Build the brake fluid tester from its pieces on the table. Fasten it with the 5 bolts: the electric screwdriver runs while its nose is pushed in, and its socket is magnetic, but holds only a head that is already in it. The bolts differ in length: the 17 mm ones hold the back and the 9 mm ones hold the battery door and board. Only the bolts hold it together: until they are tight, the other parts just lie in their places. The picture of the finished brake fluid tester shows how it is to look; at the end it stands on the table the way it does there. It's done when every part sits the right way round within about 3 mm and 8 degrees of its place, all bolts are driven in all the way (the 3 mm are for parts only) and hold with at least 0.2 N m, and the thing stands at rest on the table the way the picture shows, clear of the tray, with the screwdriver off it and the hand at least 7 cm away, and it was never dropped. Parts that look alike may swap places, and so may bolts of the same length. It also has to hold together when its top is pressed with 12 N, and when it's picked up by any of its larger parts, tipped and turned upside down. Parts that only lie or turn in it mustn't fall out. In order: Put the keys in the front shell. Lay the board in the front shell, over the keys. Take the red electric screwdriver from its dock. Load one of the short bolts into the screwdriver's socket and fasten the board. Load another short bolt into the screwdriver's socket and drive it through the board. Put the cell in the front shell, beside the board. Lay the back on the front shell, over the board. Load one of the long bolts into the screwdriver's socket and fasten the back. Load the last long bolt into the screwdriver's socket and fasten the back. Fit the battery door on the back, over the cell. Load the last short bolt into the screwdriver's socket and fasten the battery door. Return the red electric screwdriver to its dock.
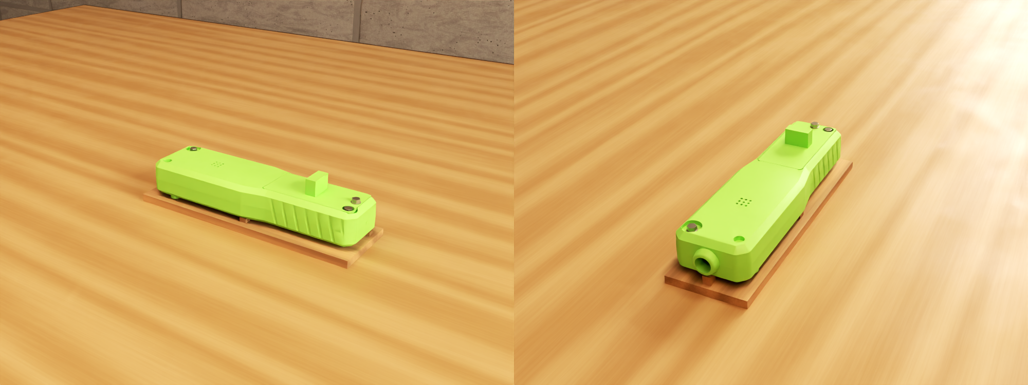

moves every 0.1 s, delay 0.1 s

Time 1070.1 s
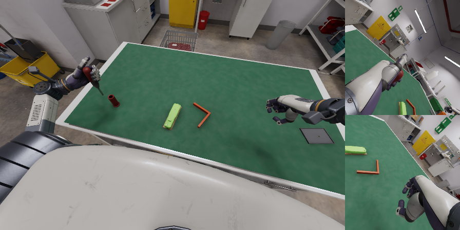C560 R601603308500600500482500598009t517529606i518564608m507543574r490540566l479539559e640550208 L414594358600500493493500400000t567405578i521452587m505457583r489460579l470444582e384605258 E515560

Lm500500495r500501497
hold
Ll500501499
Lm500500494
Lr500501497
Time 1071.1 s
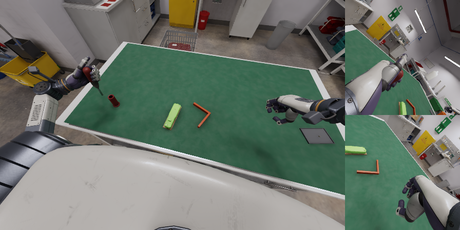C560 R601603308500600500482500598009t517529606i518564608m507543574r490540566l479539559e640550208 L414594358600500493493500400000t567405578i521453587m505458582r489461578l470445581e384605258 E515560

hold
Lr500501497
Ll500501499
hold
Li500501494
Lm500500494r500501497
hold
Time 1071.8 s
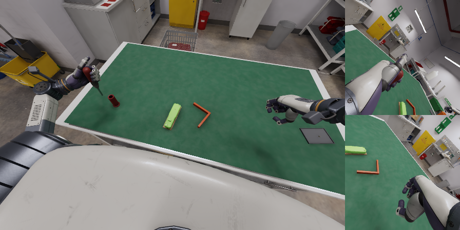C560 R601603308500600500482500598009t517529606i518564608m507543574r490540566l479539559e640550208 L414594358600500493493500400000t567405578i521454586m505459582r489462578l470446581e384605258 E515560

hold
Lr500501497
hold
hold
Lr500501497
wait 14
L500498500
L500495500
L500490499
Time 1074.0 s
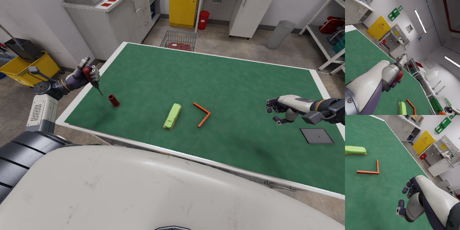C560 R601603308500600500482500598009t517529606i518564608m507543574r490540566l479539559e640550208 L414594358600500493493500400000t567405578i521454586m505459582r489463577l470447581e384605258 E515560

L500485499
L500482499
L500483499
L501487500
L501493500
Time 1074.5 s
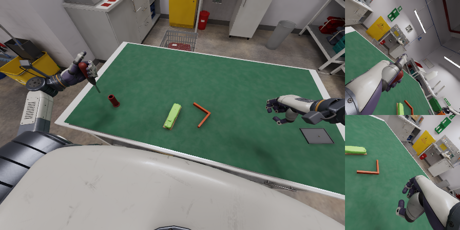C560 R601603308500600500482500598009t517529606i518564608m507543574r490540566l479539559e640550208 L414587358600500493493500400000t567405578i521454586m505460582r489463577l470447581e382603258 E515560

hold
L500499500
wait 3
B500498500
B500492500
B500484500
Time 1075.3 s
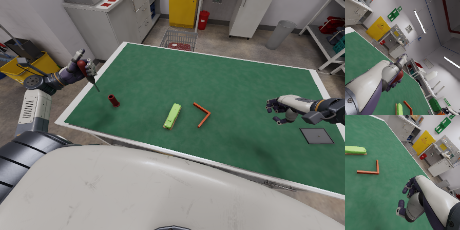C560 R601603308500600500482500598009t517529606i518564608m507543574r490540566l479539559e641550208 L414586358600500493493500400000t567405578i521454586m505460582r489463577l470447581e383603258 E515560

B501475500
Lr500501497 B501466500
B500458500
B501451500
B502445500
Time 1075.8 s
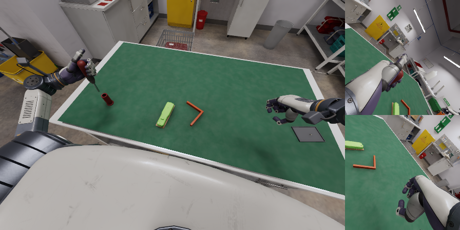C560 R601603308500600500482500598009t517529606i518564608m507543574r490540566l479539559e643550208 L414586358600500493493500400000t567405578i521454586m505460582r489463577l470447581e385603258 E515560

Li501501494 B501439500
B501435500
B501431500
Lm501500494r500501496l500501499 B501430500
B501427500
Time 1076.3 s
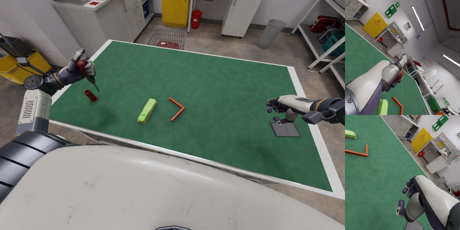C560 R601603308500600500482500598009t517529606i518564608m507543574r490540566l479539559e643550208 L414585358600500493493500400000t567405578i522455586m505460581r489463577l470447581e385603258 E515560

B501426500
Ll501501499 B502428500
B502431500
B501433500
Ll500501499 B501437500
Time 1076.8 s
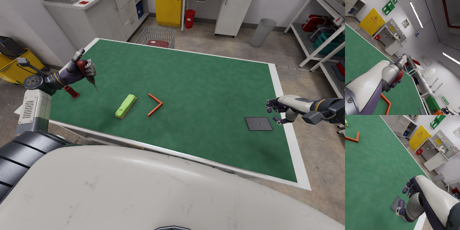C560 R601603308500600500482500598009t517529606i518564608m507543574r490540566l479539559e639550208 L414585358600500493493500400000t567405578i522455586m505460581r489463576l471448580e381603259 E515560

Lm500500494 B501441500
B501447500
B501454500
Li500501494l500501499 B501462500
B500469500
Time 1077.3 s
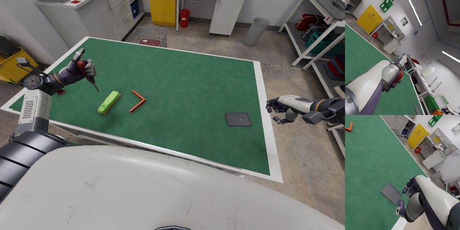C560 R601603308500600500482500598009t517529606i518564608m507543574r490540566l479539559e641550208 L414585358600500493493500400000t567405578i522455586m505461581r489464576l471448580e382603258 E515560

B500477500
Li500501493m500499494 B500486500
hold
Ll500501499
hold
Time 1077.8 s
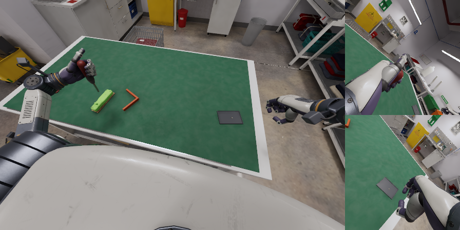C560 R601603308500600500482500598009t517529606i518564608m507543574r490540566l479539559e639550209 L414585358600500493493500400000t567405578i521456585m505461581r489464576l471449580e381603259 E515560

hold
hold
hold
hold
hold
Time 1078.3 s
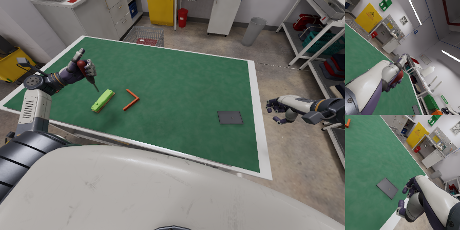C560 R601603308500600500482500598009t517529606i518564608m507543574r490540566l479539559e640550208 L414585358600500493493500400000t567405578i521456585m505461581r489464576l470449580e381603259 E515560

hold
hold
hold
hold
hold
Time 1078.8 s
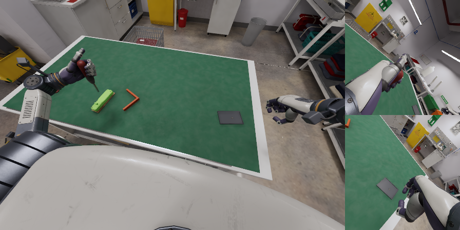C560 R601603308500600500482500598009t517529606i518564608m507543574r490540566l479539559e640550208 L414585358600500493493500400000t567405578i521456585m505461581r489464576l470449580e382603259 E515560

hold
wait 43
B500500504
B500500516
B501500533
B501500549
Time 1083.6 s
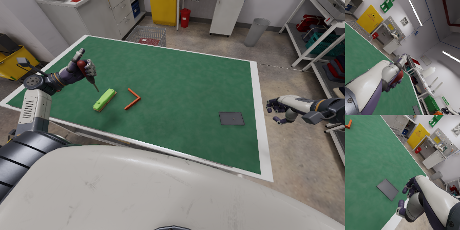C560 R601603308500600500482500598009t517529606i518564608m507543574r490540566l479539559e639550207 L414585358600500493493500400000t567405578i521456585m505461581r489464576l470449580e382603260 E515560

B500500560
B499500568
B500500569
B500500566
B500500557
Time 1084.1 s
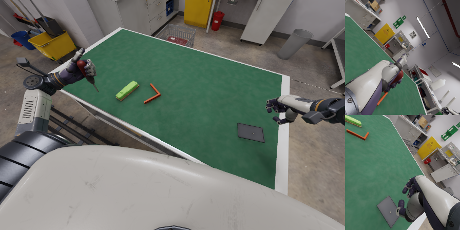C560 R601603308500600500482500598009t517529606i518564608m507543574r490540566l479539559e640550205 L414585358600500493493500400000t567405578i521456585m505461581r489464576l470449580e383603261 E515560

Lm500499494r500500496 B500500543
B500500526
hold
hold
Lr500500497
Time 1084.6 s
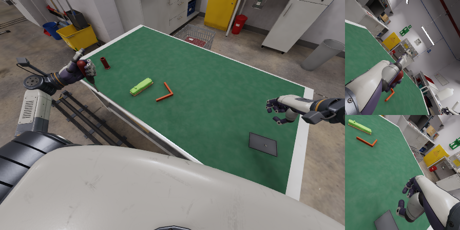C560 R601603308500600500482500598009t517529606i518564608m507543574r490540566l479539559e640550208 L414585358600500493493500400000t567405578i521457585m505461580r489464575l470449580e382603258 E515560

hold
hold
hold
hold
hold
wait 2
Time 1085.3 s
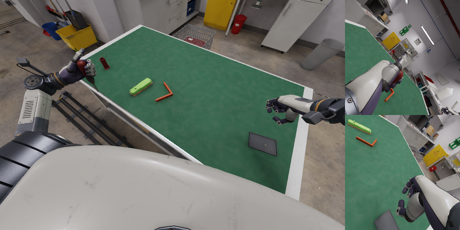C560 R601603308500600500482500598009t517529606i518564608m507543574r490540566l479539559e640550208 L414585358600500493493500400000t567405578i521457585m505461580r489464575l470449580e382603259 E515560

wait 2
E494498
E473494
E441487
E407480
E379474
E364470
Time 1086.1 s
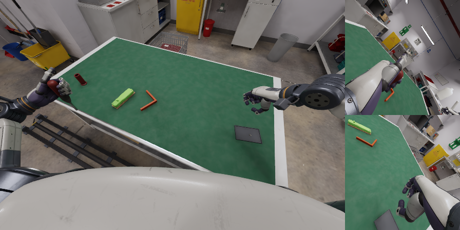C556 R572604335500600500451500587009t517529606i518564608m507543574r490540566l479539559e640551253 L379587323597500525525500403000t567405578i521457585m505461580r489464575l470449580e380604219 E497556

E364470
E379474
E408480
E444488
hold
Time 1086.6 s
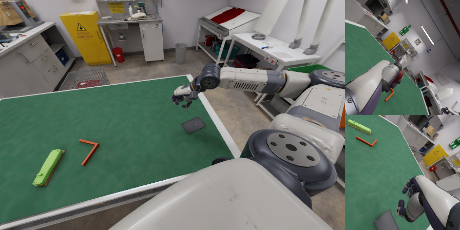C548 R503607356500600500411500546009t517529606i518564608m507543574r490540566l479539559e605554325 L348589239567500575575500433000t567405578i521457585m505461580r489464575l470449580e407606152 E463549

hold
hold
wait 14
Rt500502501i500498500
R498500503501500501500t500502500i500498499m500500499 L504498503
R496499508503500503500t501504499i501496498m500500497r500500497l500500498 L508497507500502500500
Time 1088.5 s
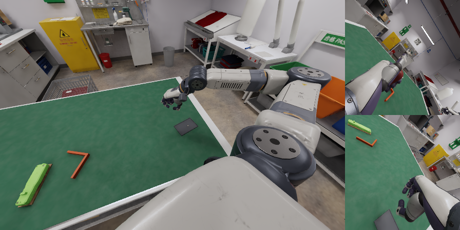C548 R499607356500600500410500543008t517530606i518563608m507543574r490540566l479539559e602554329 L348589233564500577577500436000t567405578i521457585m505461580r489464575l470449580e410606149 E461548

R491499518507500505500l500500497 L516495514500504500500
R486498527511499508500i500497499m500500497r500500497 L524492522499506501500
R482496533514498509500t500502499m500500497r500500497l501500498 L531490528499507501500
R482495534515497510500t499498501i499502502m499500502r500500502l500500502 L533489529500507501500e499500501
R481494533516496510500m500499503r500501503 L535490530500508500500
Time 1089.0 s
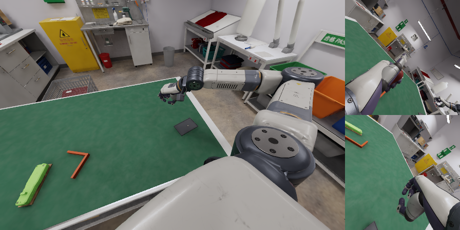C548 R490605370486597519410480538002t518534605i518560607m506543570r490540562l479539556e599555331 L361585245572500570570501428000t567405578i521457585m505461580r489464575l470449580e410608150 E461548

R481494530516495509500r500501503l500500503 L534490531499508500500
R481493527516494509500m500501502r500500502 L535489532499508500500
R483494524516493508500 L535489532500508501500e491498506
R484495521516492507500 L535489532500508501500
R484495517515491506500 L534489532500507501500
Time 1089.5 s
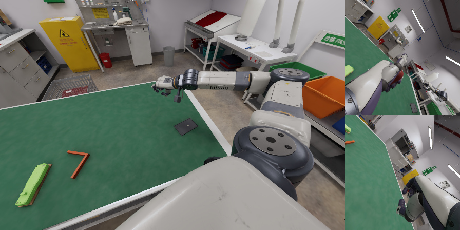C548 R480602385469585542411459519006t517532606i518562608m506544574r490540566l479539559e594558335 L380580261581500558558500419000t567405578i521457585m505461580r489464575l470449580e406607153 E461548

R484497513514490506500 L532490531499507500500
R485497511515489505500 L531491529499507500500
R486499508514488504500 L526493523500506501500e487496511
R487501505513488503500 L518495515500503501500
R487502502513487502500 L510496508
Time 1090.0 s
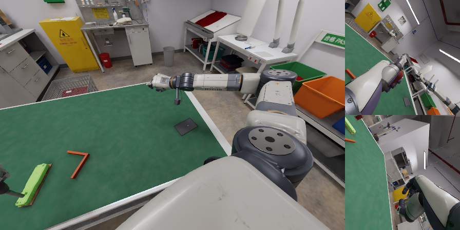C548 R472600390453570554414450490006t517532606i518562608m506544574r490540566l479539559e590559338 L394576273587500549549500413000t567405578i521457585m505461580r489464575l470449580e400606159 E461548

R488505499513486501500
R489506497512485500500
R490510494511485499500
R492512493510485499500
R494515491509484498500
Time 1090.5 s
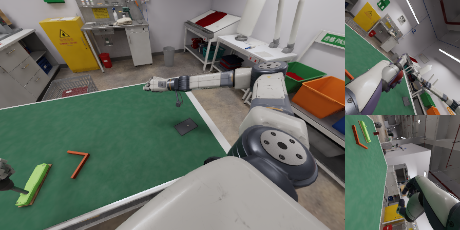C548 R466604388439559553421456458006t517532606i518562608m506544574r490540566l479539559e583555343 L395576274587500549549500413000t567405578i521457585m505461580r489464575l470449580e400606160 E461548

R497516490508484496500
R499518488508484495500
R500519487508484495500
R502521487507484495500
R504522487506484494500
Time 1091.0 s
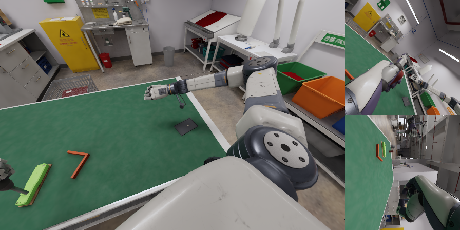C548 R465613382429557542434470431006t517532606i518562608m506544574r490540566l479539559e577553346 L395576274587500549549500413000t567405578i521457585m505461580r489464575l470449580e400606160 E461548

R506524487505484493500
R508525487505484492500
R511525488505484491500e489502504
R513525490504484491500 Le500501501
R515526490503484490500e491507503
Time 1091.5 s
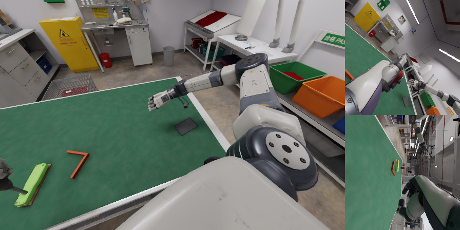C548 R470625375428564527454485413006t517532606i518562608m506544574r490540566l479539559e571551349 L395575274587500549549500413000t567405578i521457585m505461580r489464575l470449580e399605160 E461548

R517525491503485489500 L500499500500501501500e502496500
R520528491503485488500e494511502
R520522493502485489500 Le502495499
R525526492501486488500e494510502 Le502498499
R524519495502486488500e494504502
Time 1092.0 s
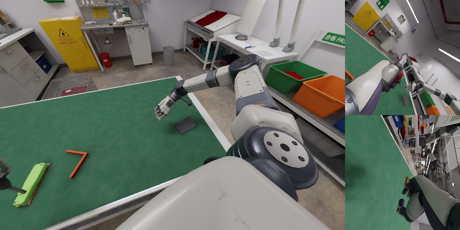C548 R480638370436576512477496403006t517532606i518562608m506544574r490540566l479539559e567555350 L395574274587500549549500413000t567405578i521457585m505461580r489464575l470449580e399605160 E461548

R527522494501486487500 Le503496499
R527520497501487487500e492505502
R528515499501487486500
R532517499500488485500e494508501
R531513501500488486500e495506501
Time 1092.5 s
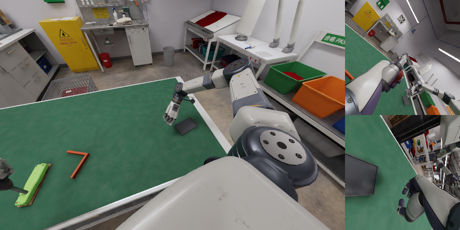C548 R494649368453588501498500400006t517532606i518562608m506544574r490540566l479539559e564557351 L395576274587500548548500413000t567405578i521457585m505461580r489464575l470449580e399606160 E461548

R533514501500489485500 Le500499499
R533512502500489484500e492503502
R532506505500490484500
R535506505499490484500e495508500
R532502507499491485500
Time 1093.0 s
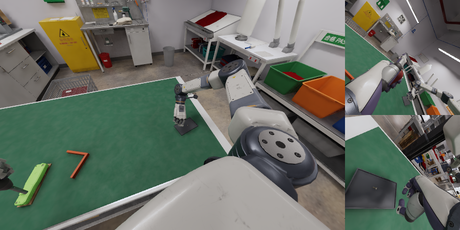C548 R514655369481598493519497402006t517532606i518562608m506544574r490540566l479539559e560561352 L395576274587500549549500413000t567405578i521457585m505461580r489464575l470449580e400606160 E461548

R531503507499492485500e494507500
R524502506500493487500
R515500504500495491500
R507501502
R503504500500499498500
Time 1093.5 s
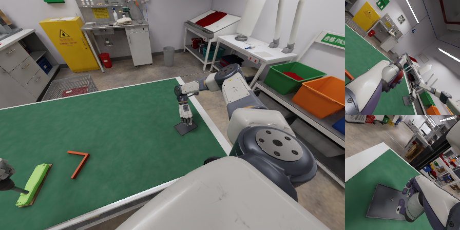C548 R526657372500600491528491404006t517532606i518562608m506544574r490540566l479539559e558563352 L395577274587500548548500413000t567405578i521457585m505461580r489464575l470449580e400606160 E461548

R501509500
R499514500
R499514500
R499509500
R500505500
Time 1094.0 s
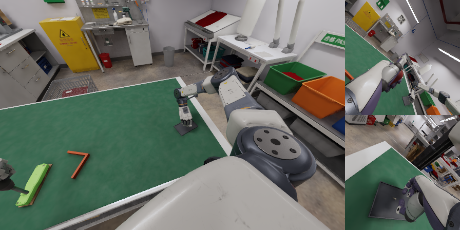C548 R526662372501600491529491405006t517532606i518562608m506544574r490540566l479539559e555566352 L395577274587500548548500413000t567405578i521457585m505461580r489464575l470449580e400606160 E461548

hold
hold
hold
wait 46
R502502500
R503505500
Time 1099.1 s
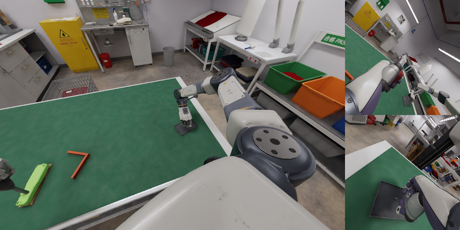C548 R526663372501600491529491405006t517532606i518562608m506544574r490540566l479539559e554567352 L395577274587500548548500413000t567405578i521457585m505461580r489464575l470449580e400606160 E461548

R505508501500499500500
R505511502
R504511502500499500500
R502509501
R501507500
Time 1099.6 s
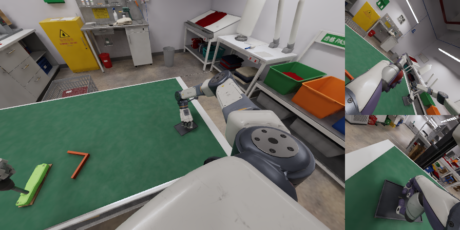C548 R527667372501600491530491405006t517532606i518562608m506544574r490540566l479539559e553570352 L395577274587500548548500413000t567405578i521457585m505461580r489464575l470449580e400606160 E461548

R501506499
R500504500
R500503500
R501503499
hold
hold
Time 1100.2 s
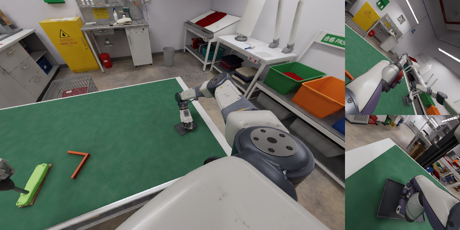C548 R528669373501600492530492405006t517532605i518562608m506544574r490540566l479539559e552571352 L395577274587500548548500413000t567405578i521457585m505461580r489464575l470449580e400606160 E461548

Rt501499502
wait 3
Rt500502500i500497499m500500499r500500499
Rt500505499i501494498m500500497r500500497l500500497
Rt501507498i502493497m500500497l501500497
Rt501506498i501494497m500500497r500500497
Rt501504499i501496498m500500497r500500497l501501498
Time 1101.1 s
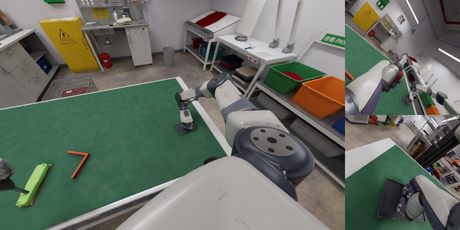C548 R528670372501600491530491405000t518539604i519555605m506544571r490540563l479539557e552572351 L395577274587500548548500413000t567405578i521457585m505461580r489464575l470449580e400606160 E461548

Rt500501500i500499500m500500497r500500497l500500498
Rt500503500i500498500m500500497r500500497l500500498
Rm500500497r500500497l500500498
Rt500504499i500496499m500500497l500501498
Rt500504499i501495498m500500497r500501498l500501498
